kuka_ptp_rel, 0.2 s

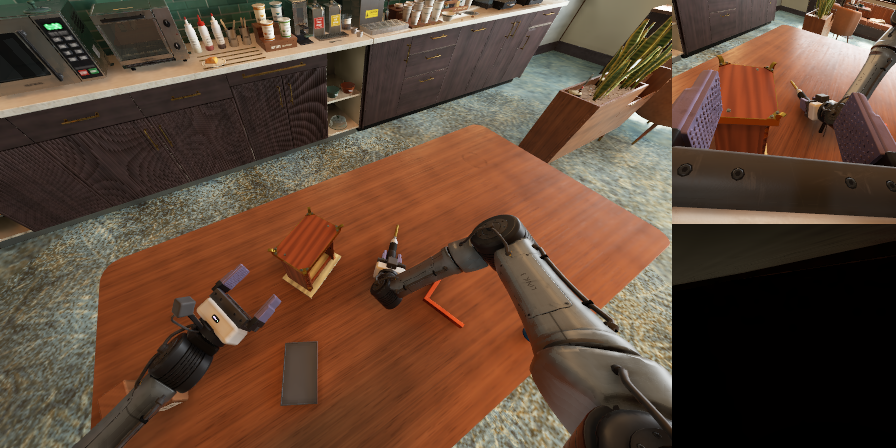R joints 63 44 -124 98 1 -93 -37, 478 -387 25, 65 -65 -39, 71 71 0, 41. L joints 41 46 -65 122 12 -1 -137, 455 36 304, 40 -91 8, -91 -41 0, 94. Torso joints 384. Base. Head -27 54. Camera 225 -33 764, 52 -27 -81, -45 -89 0

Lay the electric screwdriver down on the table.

R: PTP_REL {A1 0.09, A2 0.06, A3 -0.01, A4 -0.08, A5 0.01, A6 0.12, A7 -0.06}
R: GRIP(50.0)
L: PTP_REL {A1 0.09, A2 -0.14, A3 -0.02, A4 -0.13, A5 0.00, A6 0.00, A7 0.00}
